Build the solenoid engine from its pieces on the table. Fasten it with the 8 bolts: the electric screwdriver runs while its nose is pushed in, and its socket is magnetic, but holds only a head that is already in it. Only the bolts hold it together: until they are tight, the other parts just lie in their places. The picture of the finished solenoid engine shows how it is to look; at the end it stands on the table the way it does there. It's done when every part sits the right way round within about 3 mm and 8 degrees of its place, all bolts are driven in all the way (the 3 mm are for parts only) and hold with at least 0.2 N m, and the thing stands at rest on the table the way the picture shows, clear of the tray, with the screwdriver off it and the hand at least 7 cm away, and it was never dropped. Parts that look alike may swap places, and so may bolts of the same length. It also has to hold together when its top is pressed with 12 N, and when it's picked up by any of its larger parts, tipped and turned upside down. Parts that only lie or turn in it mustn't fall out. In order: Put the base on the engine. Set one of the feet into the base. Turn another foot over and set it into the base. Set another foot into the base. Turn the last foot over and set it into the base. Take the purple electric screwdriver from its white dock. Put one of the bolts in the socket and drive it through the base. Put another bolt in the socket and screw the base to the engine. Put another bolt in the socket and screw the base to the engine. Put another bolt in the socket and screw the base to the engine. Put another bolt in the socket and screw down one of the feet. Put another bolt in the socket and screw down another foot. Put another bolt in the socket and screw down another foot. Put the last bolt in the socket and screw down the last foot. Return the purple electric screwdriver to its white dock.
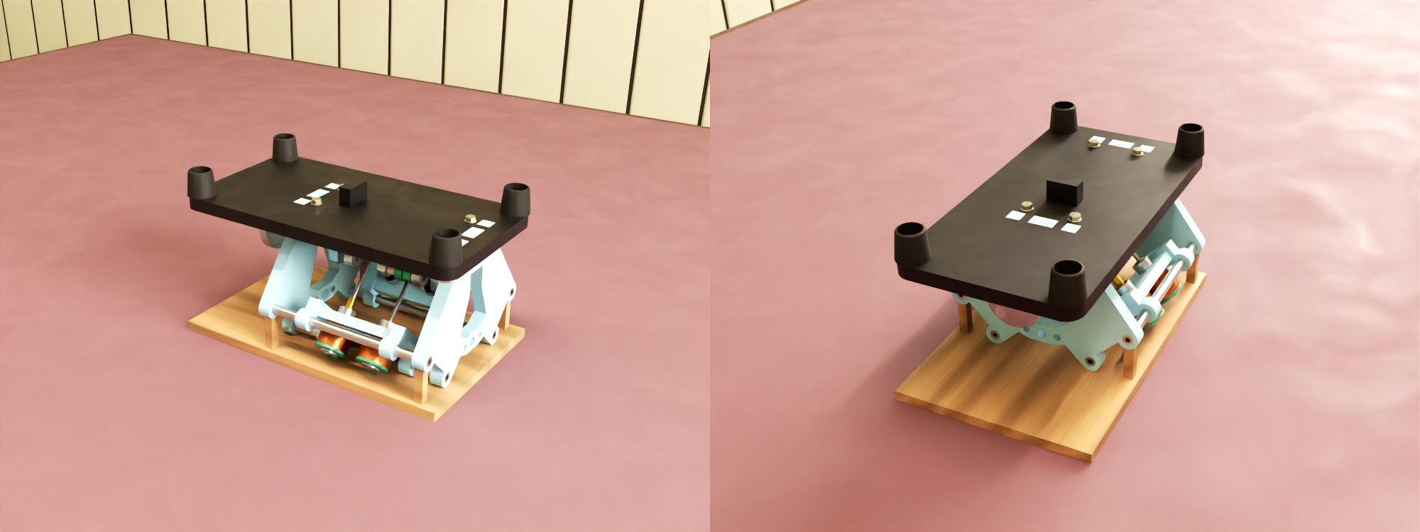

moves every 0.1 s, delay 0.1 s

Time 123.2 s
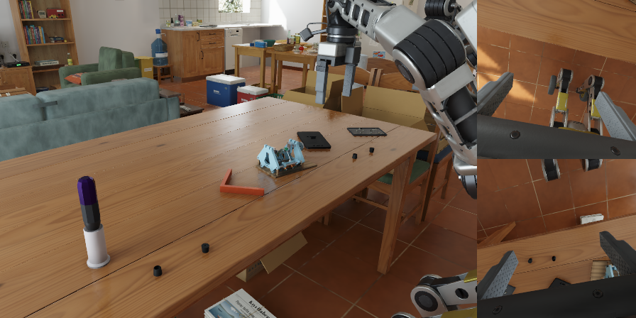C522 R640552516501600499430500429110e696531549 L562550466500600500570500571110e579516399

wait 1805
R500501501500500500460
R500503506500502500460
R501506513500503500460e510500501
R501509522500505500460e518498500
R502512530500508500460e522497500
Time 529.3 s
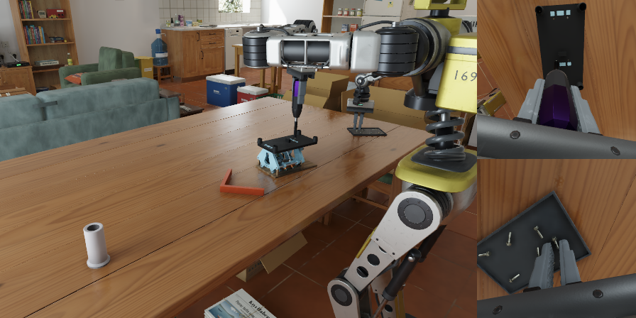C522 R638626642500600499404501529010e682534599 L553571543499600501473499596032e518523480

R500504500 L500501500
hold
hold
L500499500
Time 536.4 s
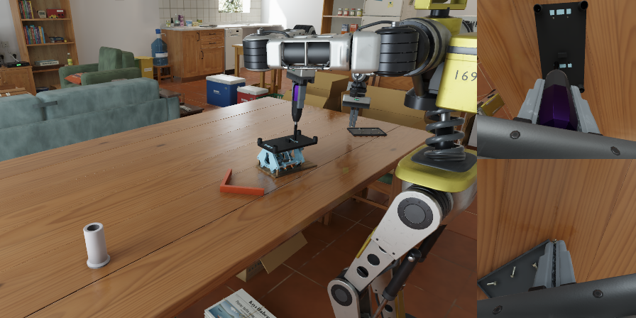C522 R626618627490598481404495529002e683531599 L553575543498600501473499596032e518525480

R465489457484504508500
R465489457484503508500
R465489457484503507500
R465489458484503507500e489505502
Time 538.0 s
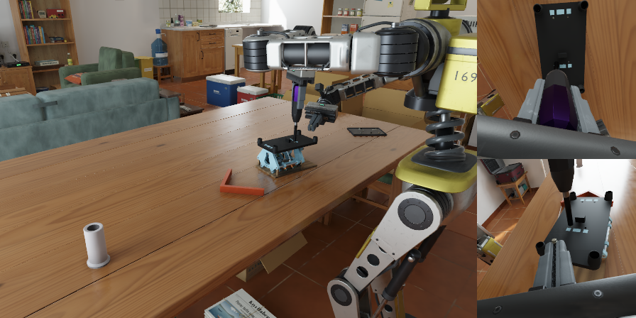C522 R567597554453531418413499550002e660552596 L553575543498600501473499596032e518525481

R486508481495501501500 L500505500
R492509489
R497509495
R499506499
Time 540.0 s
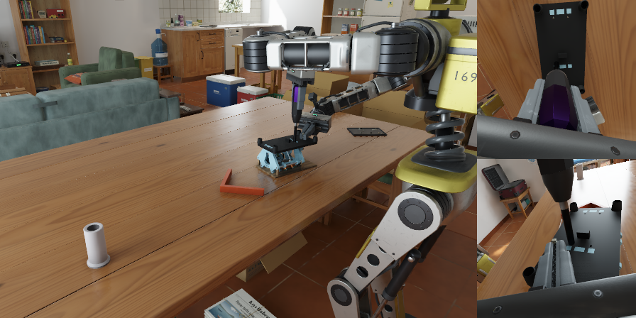C522 R560601545451523416414501551002e653559591 L553576543498600500473499596032e518526480

hold
L500505500
hold
hold
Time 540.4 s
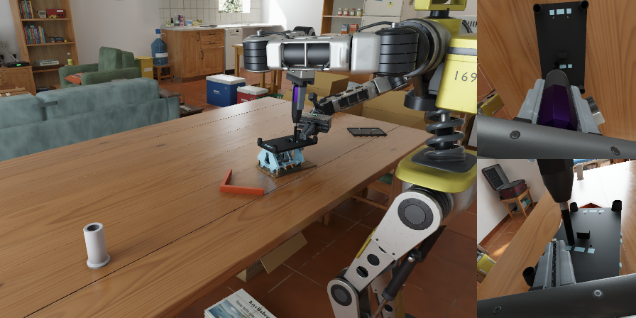C522 R560601545451523416414501551002e653559591 L553576543498600501473499596032e518526480

hold
hold
hold
hold
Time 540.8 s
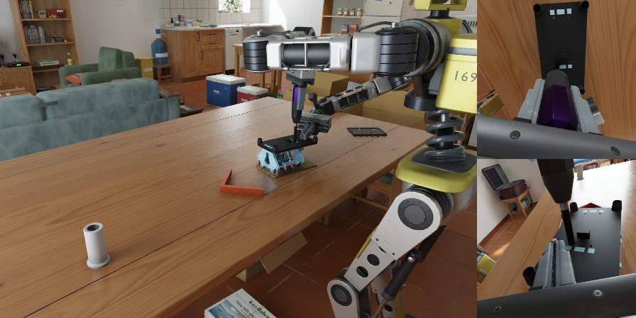C522 R560601545451523416414501551002e653559591 L553576543498600500472499596032e518526480

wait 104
R500501500
R500502500
R500504500
R500506500
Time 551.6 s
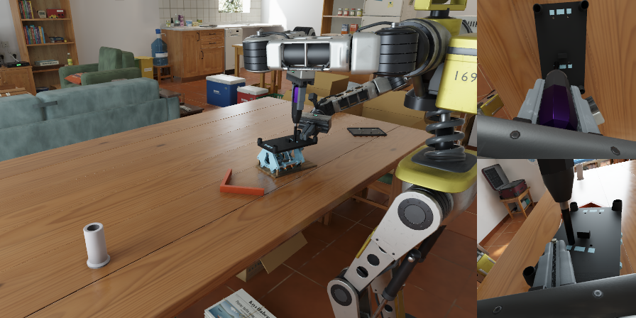C522 R560602545451523416414501551002e653559591 L553576543498600501473499596032e518526480

R499505500 L500502500
R499503500 L500500500
L500497499
L500494499
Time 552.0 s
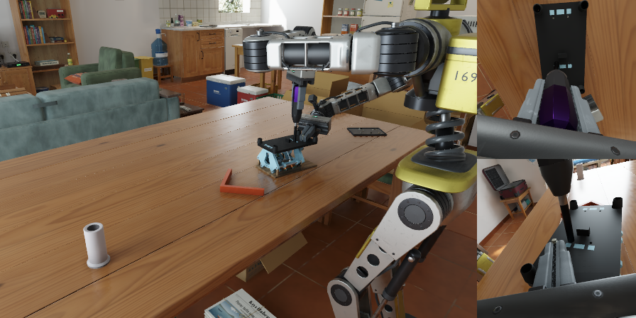C522 R560603545451523416414500551002e653560591 L553575543498600501473499596032e518526481

L500489500
L500483500
L499481500
L500480500
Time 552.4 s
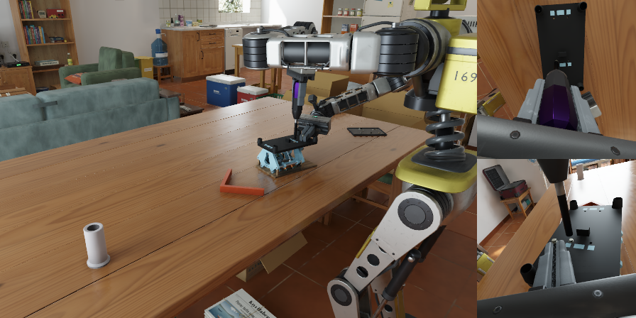C522 R560603545451523416414500551002e653560591 L553571542499600501473499596032e518524480

L500480501
L500480501
R501502502 L503482506
R501500503500500500500 L509486514
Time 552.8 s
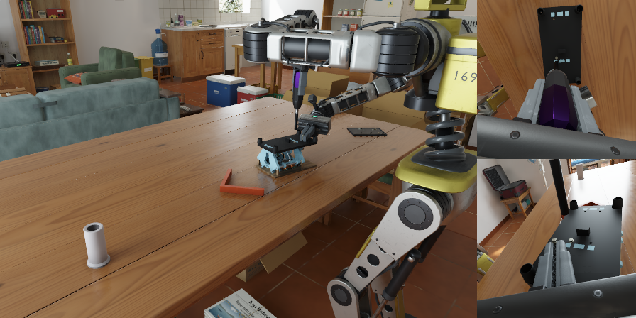C522 R560603545451523416414501551002e653560591 L553563543499600501473499596032e518519481

R503496510499500501500e502495503 L515490525
R505492519497500502500 L521492533
R507490526496500503500 L521496533
R509490529495500503500 L518499528
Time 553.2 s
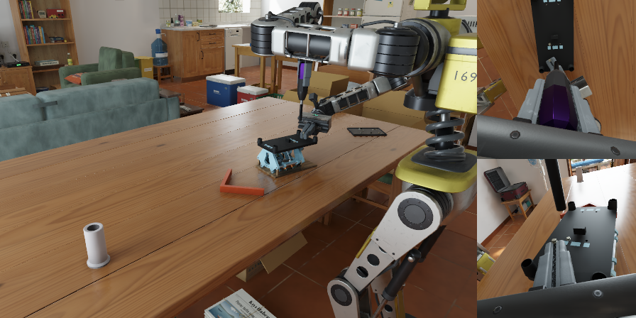C522 R561601549450520416414500551002e654559592 L559558552499600500473499596032e525516491

R508491526495500503500 L511501518
R505493519496500502500 L505504508
R502495511 L501505502
R501497504 L501504500
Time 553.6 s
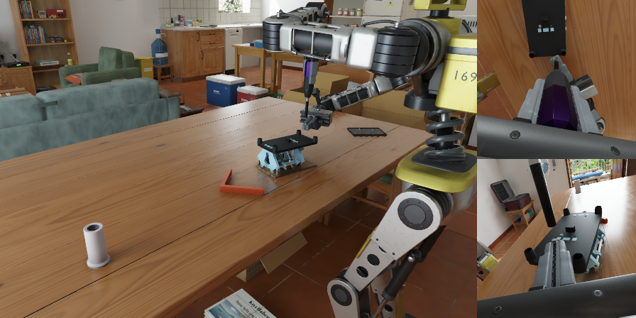C522 R564597560449512415414500551002e656559592 L565559561499600501473499596032e531516499

L501502500
hold
hold
R500499500
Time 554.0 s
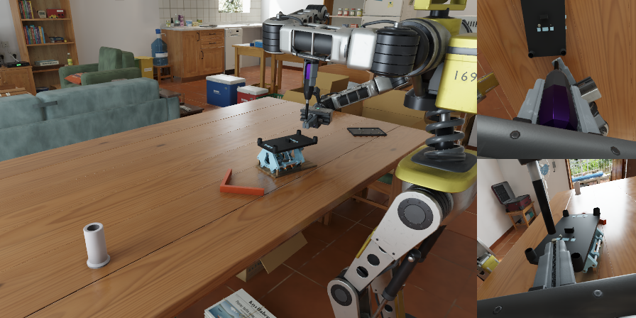C522 R565597561450512415414500551002e656558592 L565560561499600501473499596032e531516499

hold
hold
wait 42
L500501500
L500503500
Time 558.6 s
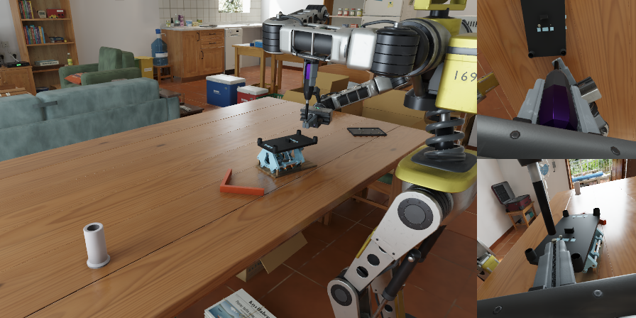C522 R565596561450512415414500551002e656558592 L565560561499600501473499596032e531516499

L500505500
L500505500
L500506500
L500506500
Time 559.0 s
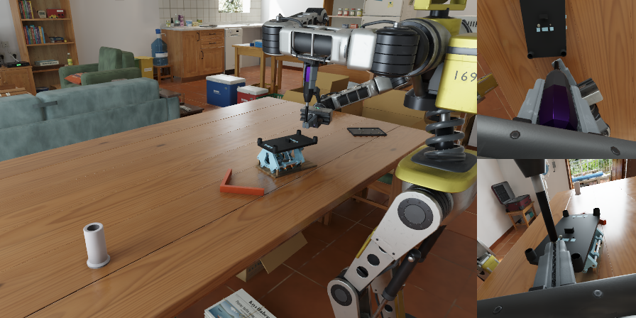C522 R565597561449512415414500551002e656558592 L565563561499600501473499596032e531518499

R500499500499500501500 L500507500
L500508500
L500505499
R499496499 L500500499
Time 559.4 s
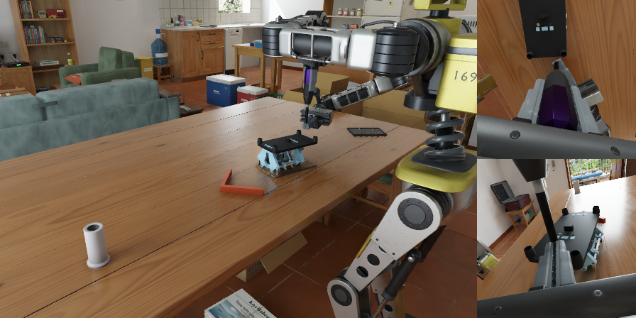C522 R565597561449512415414500551002e656558592 L565565561499600501473499596032e531519499

L500497500
L500497500
hold
L500499500
